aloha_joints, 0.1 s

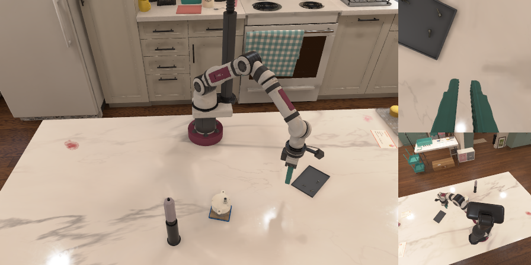R joints -38 46 81 -16 62 137, 380 297 90, 0 2 -100, 89 -45 0, 15. Camera 1133 -48 964, -77 1 -64, 3 100 -2
[-0.659, 0.805, 1.407, -0.277, 1.075, 2.399, 0.19]

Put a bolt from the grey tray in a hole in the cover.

[-0.748, 0.904, 1.279, -0.294, 1.115, 2.523, 0.19]
